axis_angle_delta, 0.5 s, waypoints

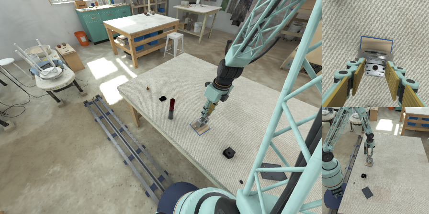R 587 9 193, 0 -1 -100, 67 -74 1, 46. Base. Head 12 50. Camera 55 226 820, 63 13 -77, 21 -98 0

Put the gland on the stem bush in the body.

position: 0.0 -0.2 -0.2; gripper: 3.7
base: 0.0 0.0 0.0
